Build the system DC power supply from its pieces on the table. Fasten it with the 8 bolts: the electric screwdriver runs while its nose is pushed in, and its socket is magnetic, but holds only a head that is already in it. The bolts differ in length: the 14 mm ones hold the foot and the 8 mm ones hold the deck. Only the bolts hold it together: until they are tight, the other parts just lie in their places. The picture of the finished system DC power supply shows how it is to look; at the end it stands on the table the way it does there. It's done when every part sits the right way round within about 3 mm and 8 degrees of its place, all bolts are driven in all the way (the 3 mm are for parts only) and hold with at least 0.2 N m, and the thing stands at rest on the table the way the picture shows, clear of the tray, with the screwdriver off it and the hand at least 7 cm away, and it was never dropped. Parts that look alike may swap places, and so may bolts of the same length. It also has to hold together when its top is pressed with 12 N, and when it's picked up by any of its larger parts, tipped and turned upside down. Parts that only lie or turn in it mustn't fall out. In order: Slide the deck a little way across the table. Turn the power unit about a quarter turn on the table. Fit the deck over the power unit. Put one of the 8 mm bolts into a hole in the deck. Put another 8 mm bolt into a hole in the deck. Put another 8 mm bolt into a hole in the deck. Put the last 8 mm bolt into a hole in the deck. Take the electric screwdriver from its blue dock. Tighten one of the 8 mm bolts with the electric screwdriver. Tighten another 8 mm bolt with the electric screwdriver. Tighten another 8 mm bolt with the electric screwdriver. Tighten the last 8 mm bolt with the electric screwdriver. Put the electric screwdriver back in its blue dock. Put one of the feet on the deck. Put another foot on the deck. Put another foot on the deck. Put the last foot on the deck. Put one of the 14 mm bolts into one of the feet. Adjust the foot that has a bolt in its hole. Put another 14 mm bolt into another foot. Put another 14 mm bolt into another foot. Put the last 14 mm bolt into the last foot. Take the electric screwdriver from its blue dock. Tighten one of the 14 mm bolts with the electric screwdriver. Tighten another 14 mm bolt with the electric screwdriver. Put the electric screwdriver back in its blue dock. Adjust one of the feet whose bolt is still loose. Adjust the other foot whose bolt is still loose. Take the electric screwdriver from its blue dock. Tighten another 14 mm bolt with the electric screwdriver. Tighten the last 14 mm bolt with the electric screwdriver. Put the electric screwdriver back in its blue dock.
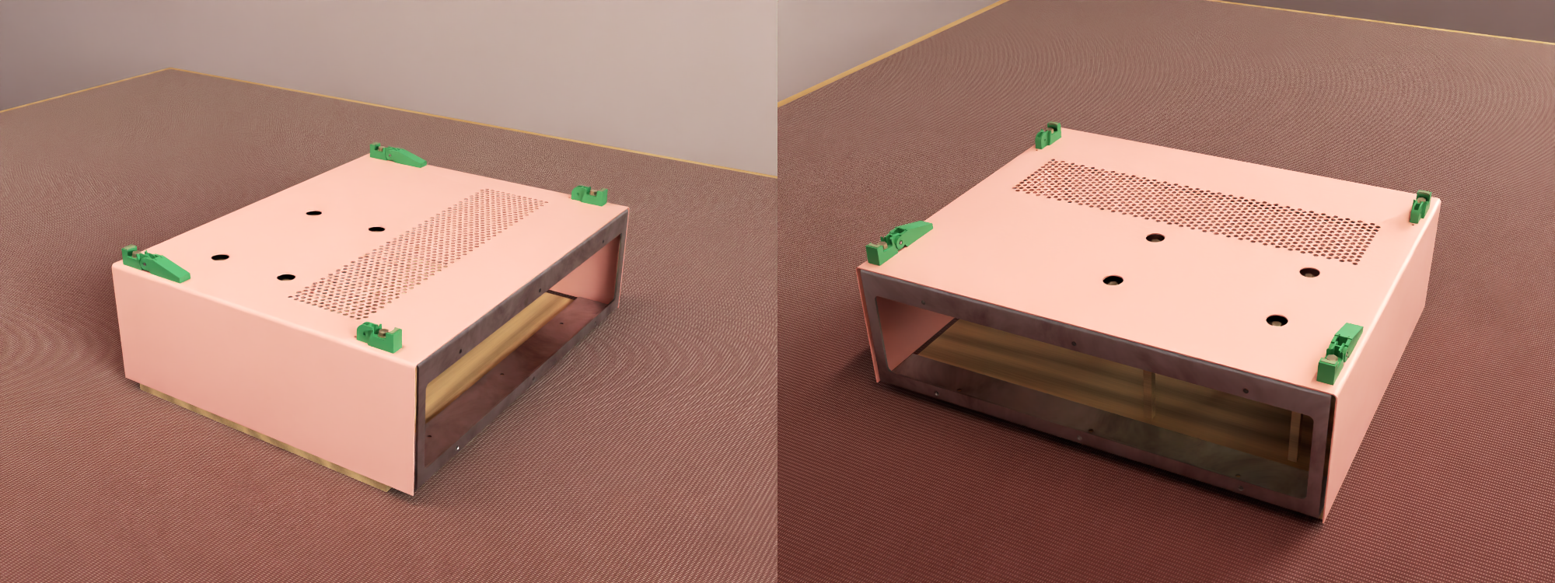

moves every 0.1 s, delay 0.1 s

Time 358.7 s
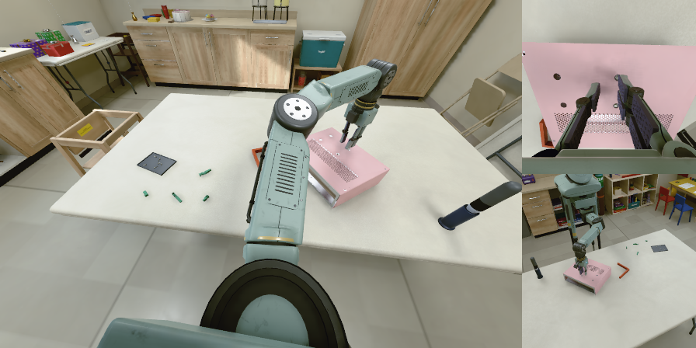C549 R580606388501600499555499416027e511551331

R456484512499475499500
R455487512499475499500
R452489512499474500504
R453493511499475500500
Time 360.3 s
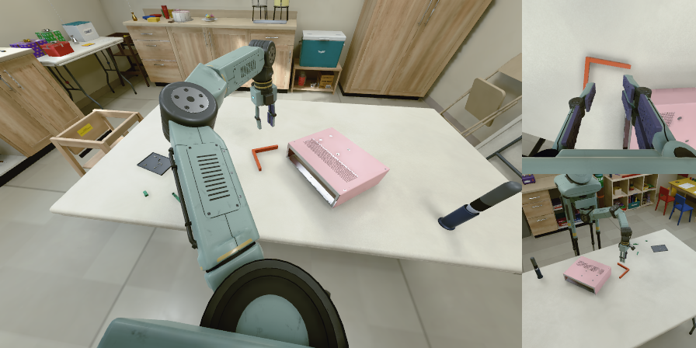C549 R496599407507600504584492554042e462543320

R451499504501474500504
R452499500501475500500e480503489
R451500497501475500500
R453500494501475500500
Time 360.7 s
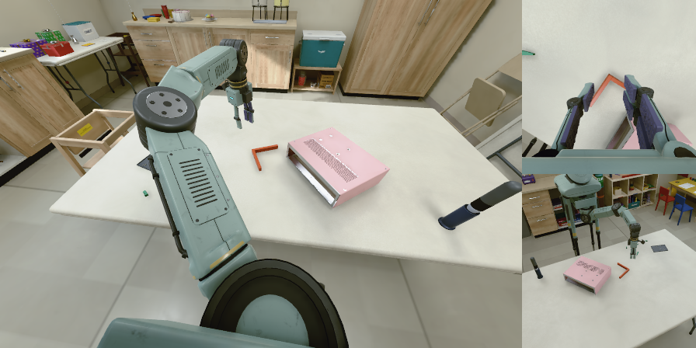C549 R475599407505600508557491582046e453543314

R452498491501474500504
R453499488501476500500e475503483
R451500486501475500500
R453501486501475500500
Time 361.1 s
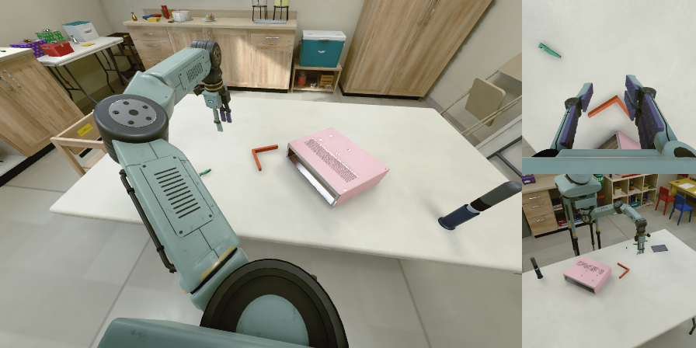C549 R453599402502599511521489597050e443543306

R453500487501475500505
R453501487501475500500
R450502487501475500500
R453501488501476500500
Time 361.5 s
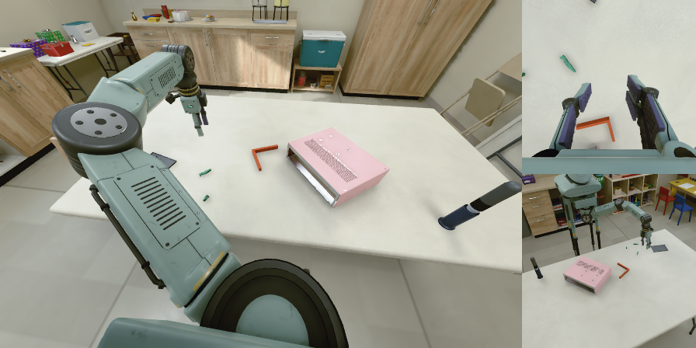C549 R432599396497599512483487598055e436542299

R453501487501475500503
R453503487501474500500
R451507487501473501500
R453513487501473501500
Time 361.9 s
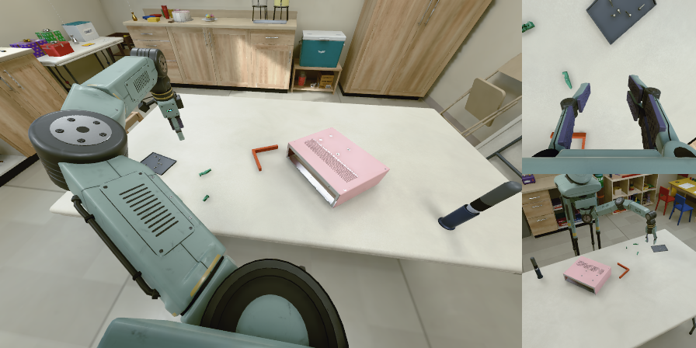C549 R411600391492599512446486583058e433543295

R454519486501473501500
R458525488501473501500
R463529490500474501504
R466532490500475501500
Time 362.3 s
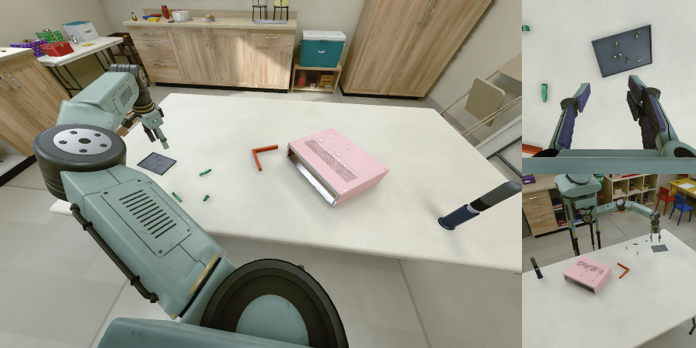C549 R392611385487599508417485554059e430549295

R470533490501476502500
R474531491501479502497
R477528491500481501500
R484521494500486501500
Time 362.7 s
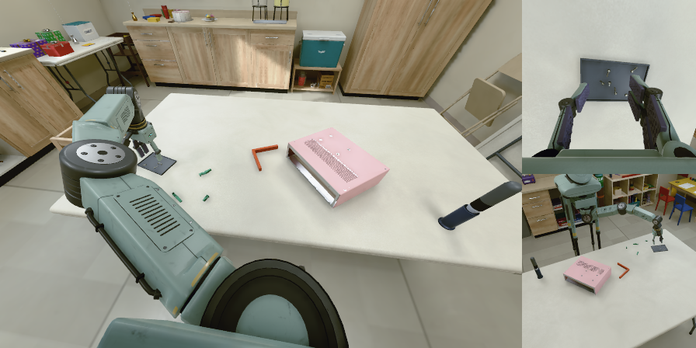C549 R380625381484599504404484523059e429558297

R490513496500491501500
R495505498
hold
hold
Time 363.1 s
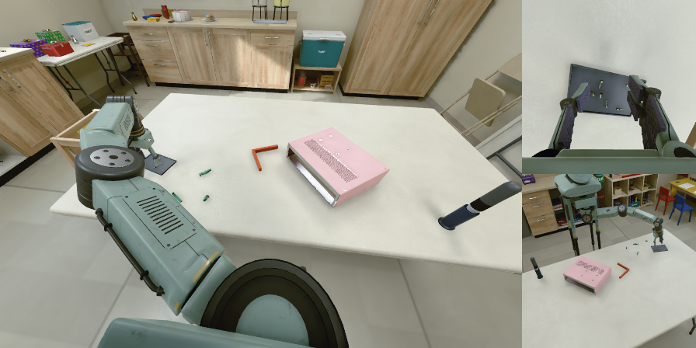C549 R378628380483598502403483516059e429560298

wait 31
R499501500
R496505500
R493509500
R492511501
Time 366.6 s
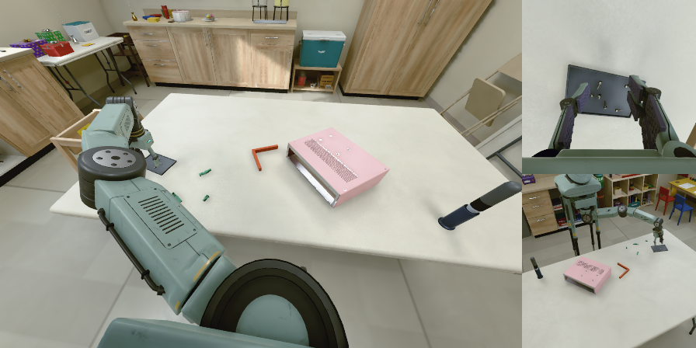C549 R376630380483599502403483516059e430562299

R492510501
R495509501
R498507501
R497504500
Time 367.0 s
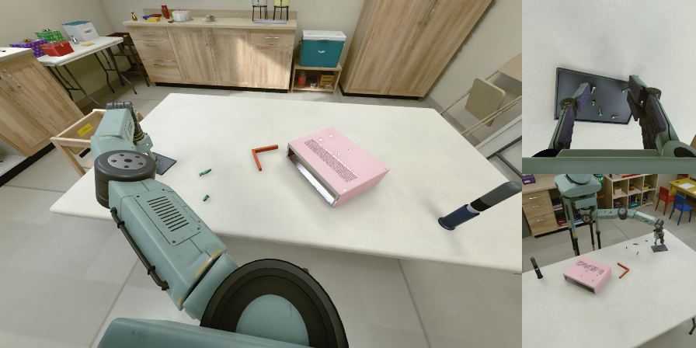C549 R374634380483599502403483516059e431566302

R495501500
R495500501
R496500501
R496500501
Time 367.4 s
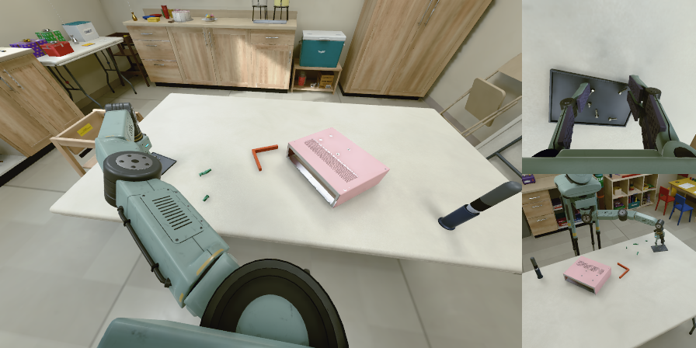C549 R372635380483599503403483516059e433569304

R495500501
hold
hold
R502498499
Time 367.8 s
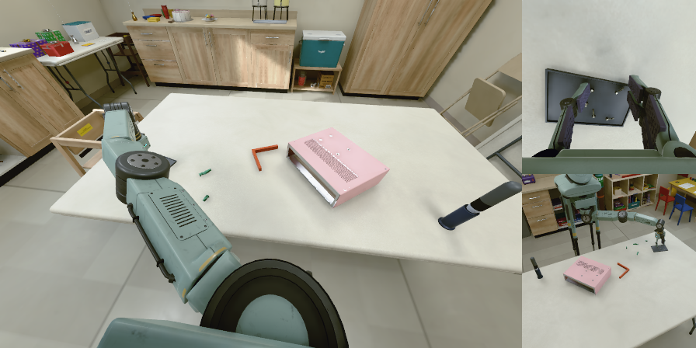C549 R371634381483599503403483516059e435570306

R505495499
R506488498
R507484499
R506486500
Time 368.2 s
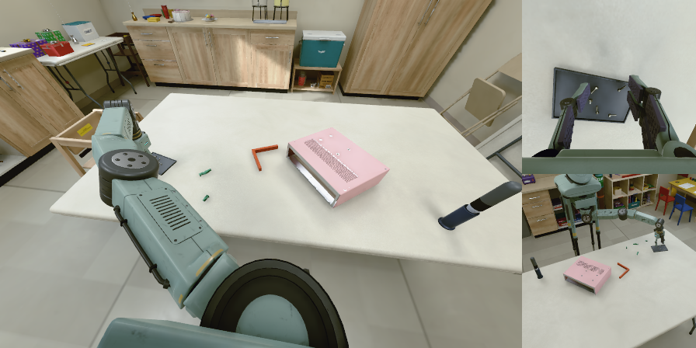C549 R373630380483598503403482516059e431564302

R505491500
R502495499
hold
hold
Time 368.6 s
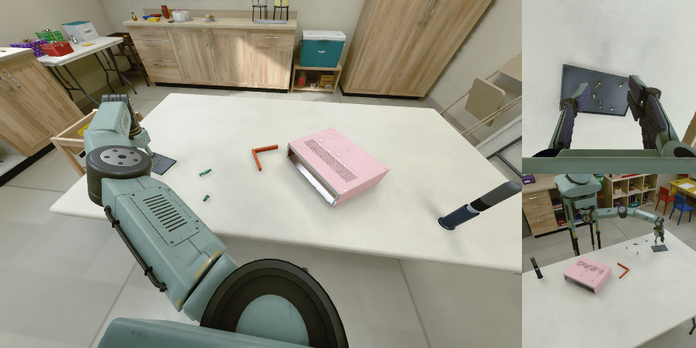C549 R374627380483598503403483516059e431562301

hold
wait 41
B503498500
B513492500
B525483500
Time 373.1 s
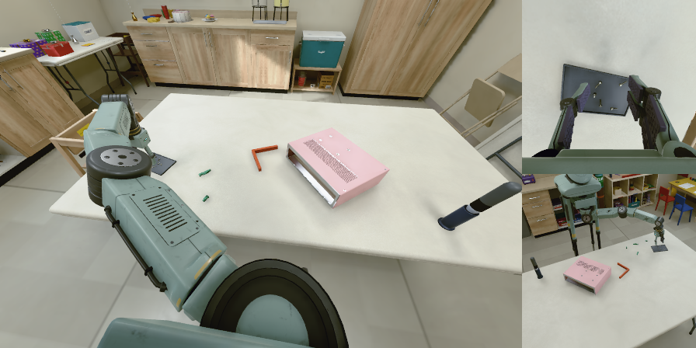C549 R374627380483599503403483516059e431562301

B533478500
R502501502 B532479500
B523485500
hold
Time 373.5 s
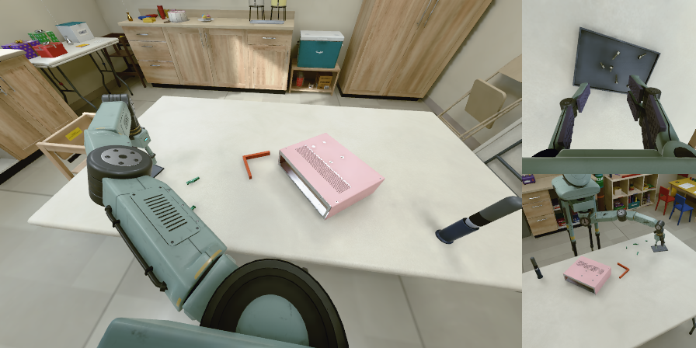C550 R374627380483598502403483516059e431562300

hold
hold
hold
hold
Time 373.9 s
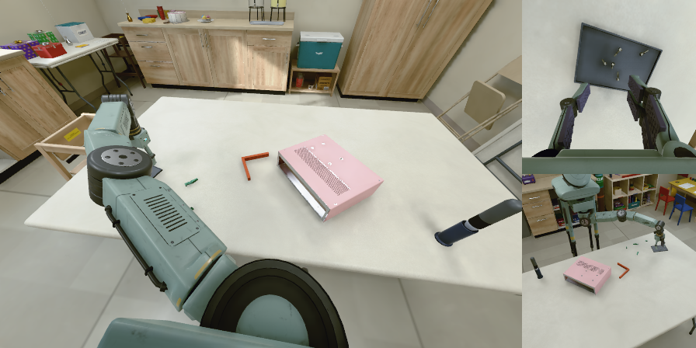C549 R374627380483598502403483516059e431562301

hold
hold
hold
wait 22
R500500500500500500503
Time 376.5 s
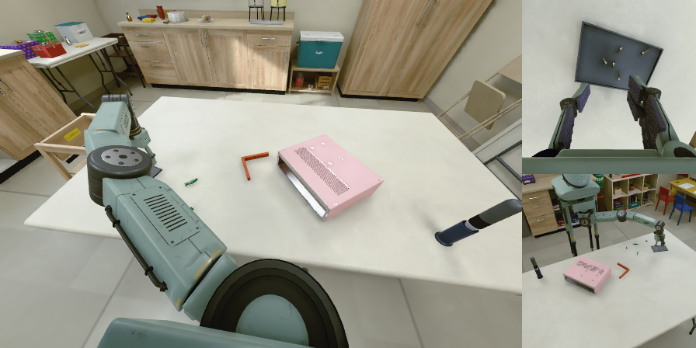C549 R374627380483598503403483516059e431562301

R500499499500506500500
R500499498499513499495
R499498497499520499500
R499497496499527498489
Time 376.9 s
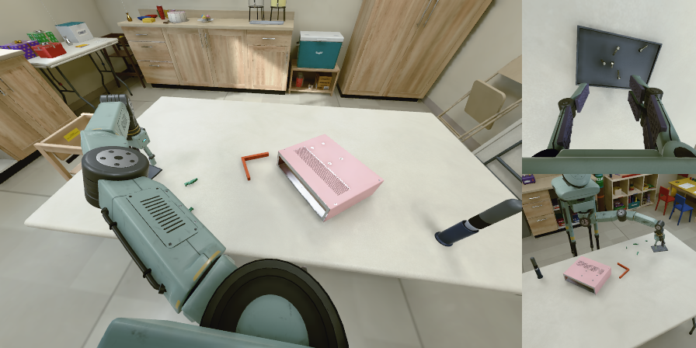C549 R374627379484599504407484533057e429561299

R499496495499530498500
R499497495499530498497
R499497496499530498500
R499498495499531499500
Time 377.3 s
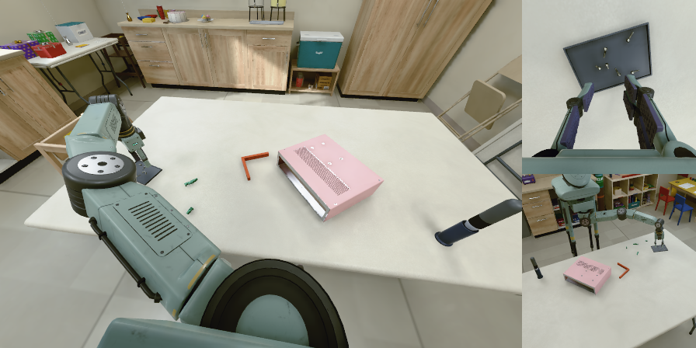C549 R374625377491599509432487572048e426561295

R500499495498531499497
R500499496498530499493
R500501496498530499500
R500503495498531499500
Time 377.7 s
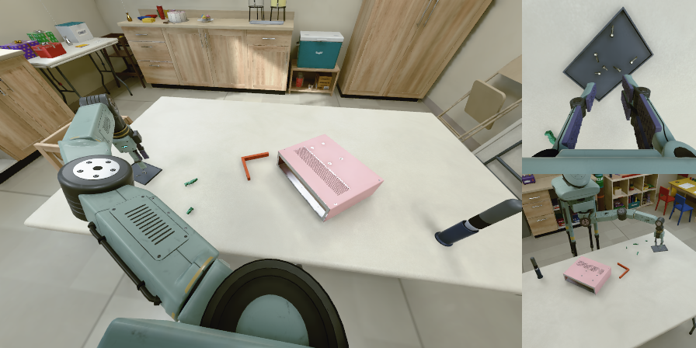C549 R374625375496600509472490596041e426563294

R500503497498531499497
R499504497498530500495
R499506497498531500500
R499505496498531501500
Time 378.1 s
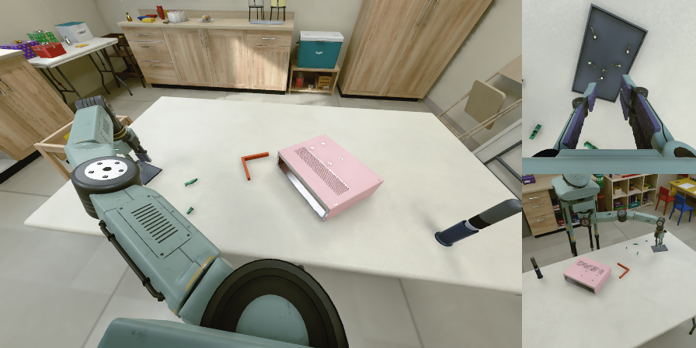C549 R373627373501600507518493598036e428566298

R500504497498531501500
R499504496498531501496
R500505496498531501500
R500505496498531502500
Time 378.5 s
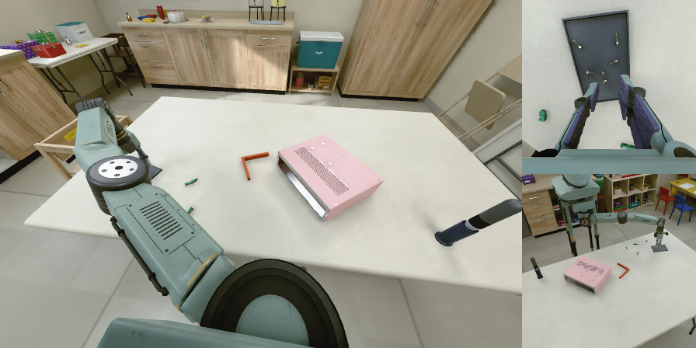C549 R373629372502600503561496579032e429568300

R499505496498530502500
R499505497498529501500
R500504498499524501500
R500503498499518501503
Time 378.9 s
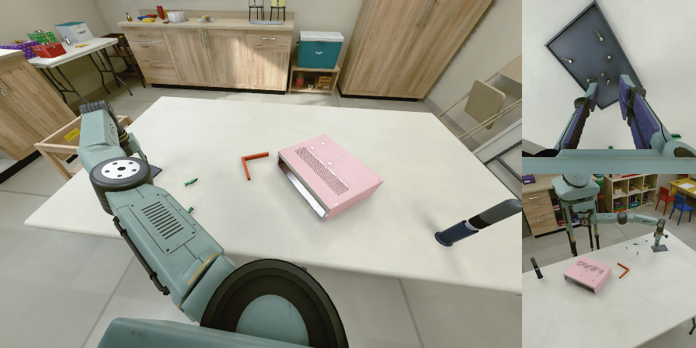C549 R373631371501600500589499546032e429569299

R499501498500510501503
R500501500500503500503
R500500500500500500495
hold
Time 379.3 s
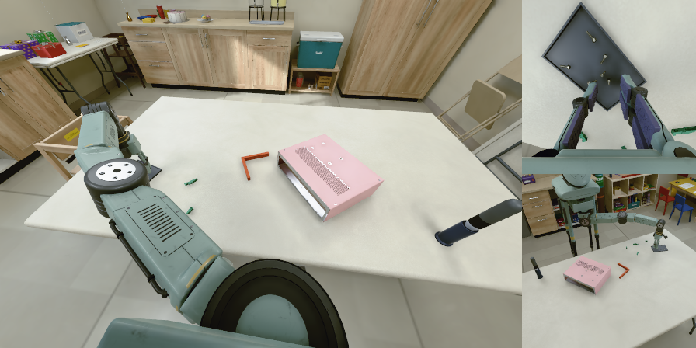C549 R373632370500600500593500538033e428569299

hold
hold
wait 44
R500500500500500500490
R500503500
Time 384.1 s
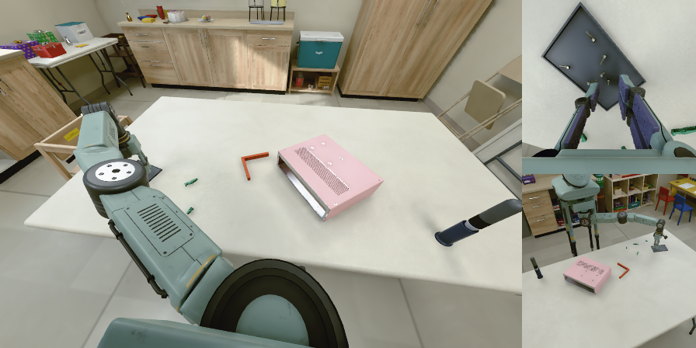C549 R373631370500600500592500538030e428569298

R499507500500499500481
R499510500500498500500
R500511500500498500500
R500510500
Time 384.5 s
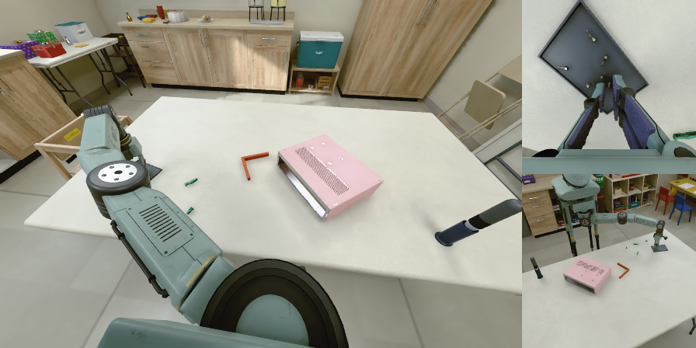C549 R373635370500600500592500540011e428571299

R499507500
R500504500
R500503500
hold
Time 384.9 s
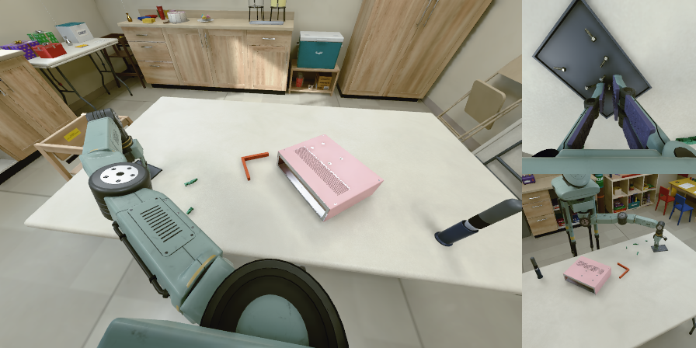C549 R373637370500600500592500540011e428572299

R500503500500500500494
hold
hold
R500500500
hold
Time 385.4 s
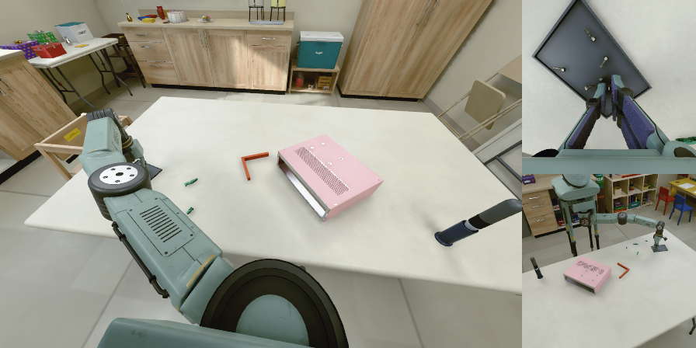C549 R373637370500600500591500540006e428572299

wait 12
R500503500
hold
hold
hold
hold
hold
hold
hold
hold
hold
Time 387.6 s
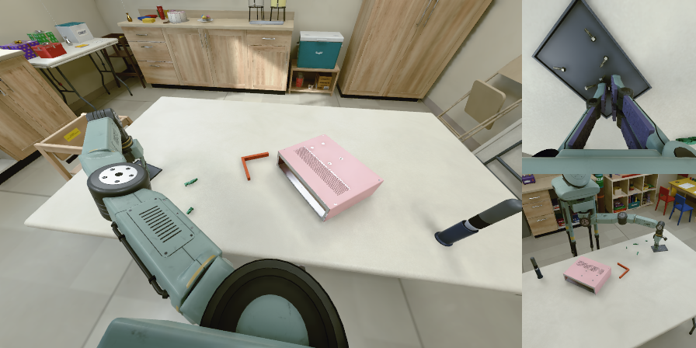C549 R373637370500600500592500540006e428572299

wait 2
R500502500
R500497500500499500500
R501489500
R506477502500495500500
R514469504500490500500
R527474506500486500500
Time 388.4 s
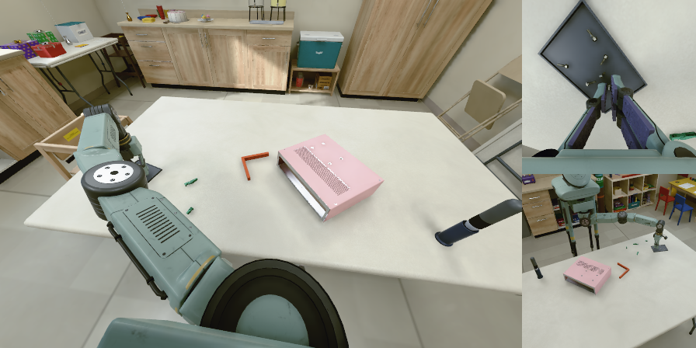C549 R375630371500600500589500546006e427566296

R540483507499484499500
R547492509500484499500
R551498511500484499500
R551501510500484499500e501485496
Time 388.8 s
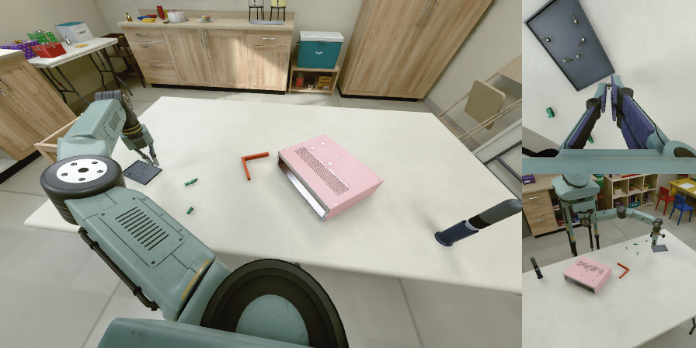C549 R393623374500600500576500566006e424557289

R550502510500485499500
R551501511500485499500
R551500512500484500500
R551500513500484500500
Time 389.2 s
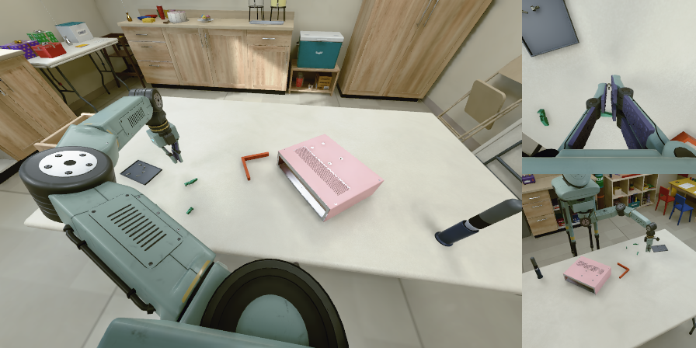C549 R415624379500600500558500581006e426552290

R549500512500484499500
R548500511500485499500
R547500511500485499500
R548499511500484499500
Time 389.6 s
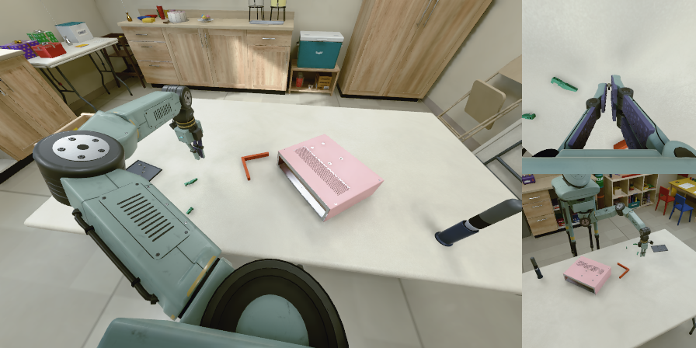C549 R437624384500600500537500593006e431548296

R548499510500484500500
R550500511500485500500
R551501512500485499500
R548501512500485500500
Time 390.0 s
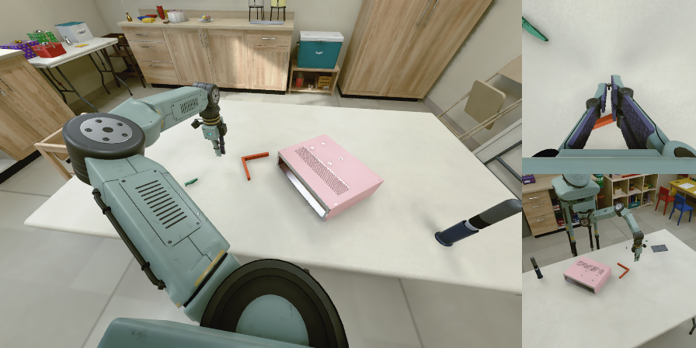C549 R458623389500600500514500599006e439546304

R549501512500485500500
R550500511500484499500
R549501511500484499500
R543502510500486500500
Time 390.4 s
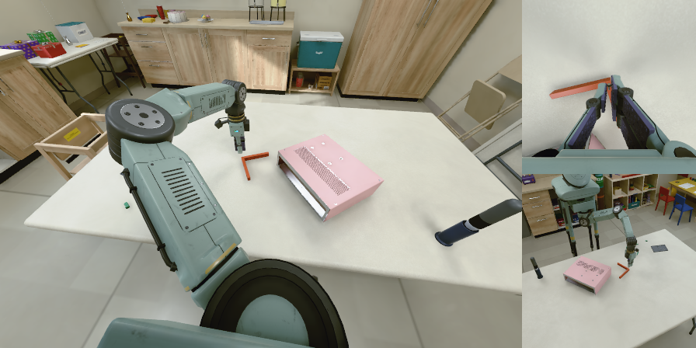C549 R480624394500600500490500600006e450545313

R539503508501488500500
R528505506501491500500
R517506504500494500500
R509505502
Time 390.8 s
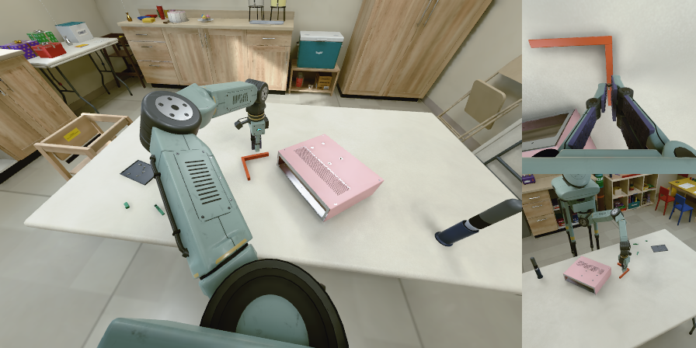C549 R495626398500600500474500597006e457546318

hold
hold
hold
hold
hold
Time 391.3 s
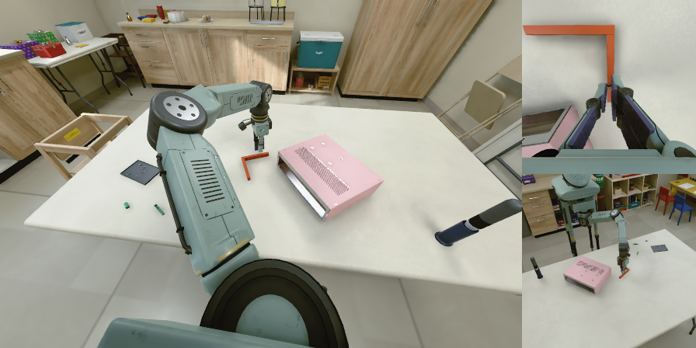C549 R496626398500600500473500596006e458546319

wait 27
R500503500
R499507500
R499510499
R500511499
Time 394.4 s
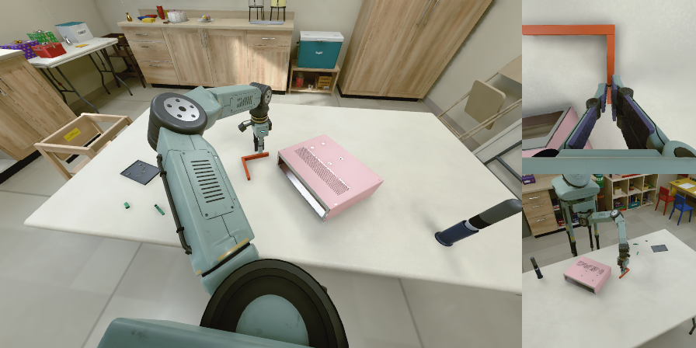C549 R496629398500600500473500596006e457547319

R500510500
R500508500
R499505500
R500502500
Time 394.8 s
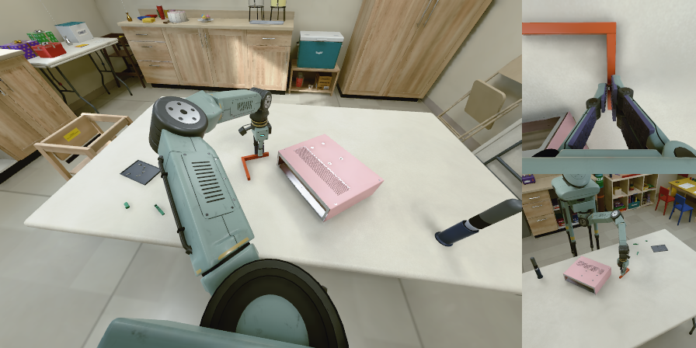C549 R496632398500600500473500596006e457549319

R500501500500499500508
hold
R500501500500500500500
hold
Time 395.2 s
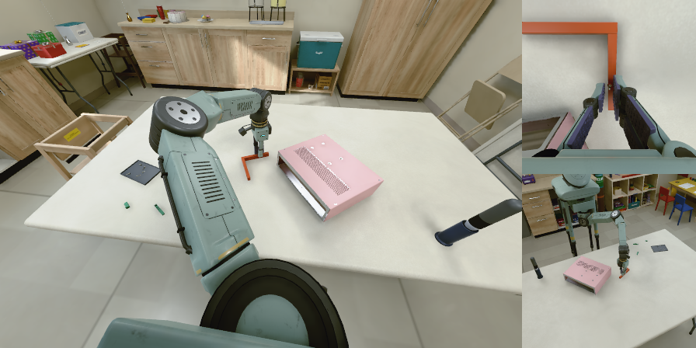C549 R496632398500600500472500596014e457549319

hold
hold
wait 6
R500498501500503500500
R500493501500507500500
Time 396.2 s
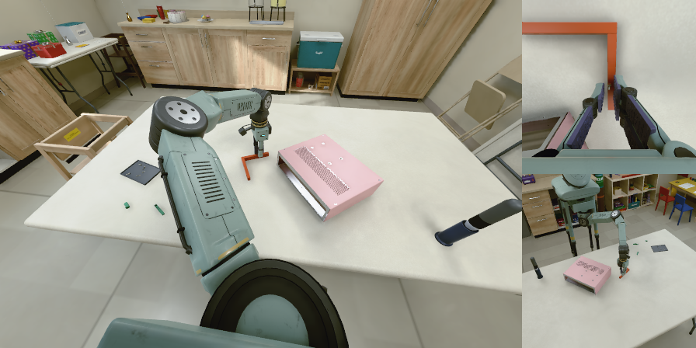C549 R496632398500600500474500597014e457549319

R499492500500514500500
R498494499500521500500
R499498500500526500500
R500499500500529500500
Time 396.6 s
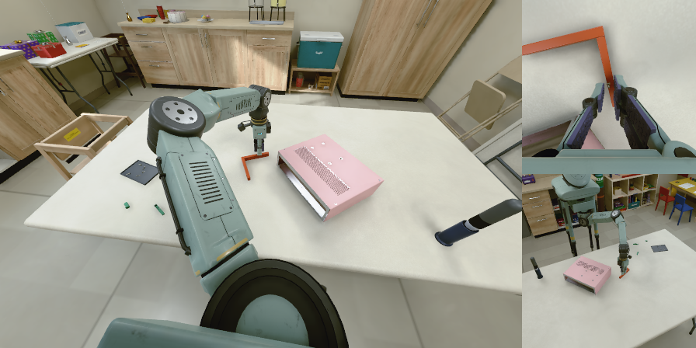C549 R496629398500600500503500600014e456549319

R499499500500530500500
R499498500500531500500
R499499500500532500500
R498500500500531500500
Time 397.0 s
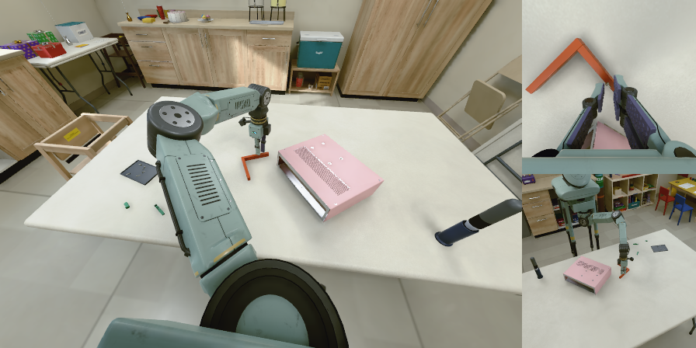C549 R495629398500600500548500588014e455551319

R499500500500532500500
R499500500500532500500
R499500500500531500500
R500500500500530500500
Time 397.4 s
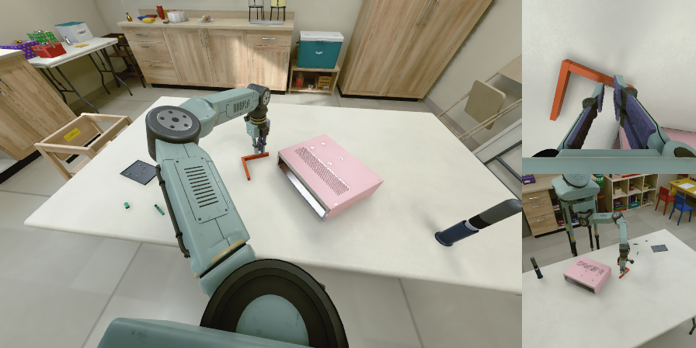C549 R495629398500600500584500555014e453553319

R500500500500531500500
R500500500500531500500
R500500500500532500500
R500501500500532500500
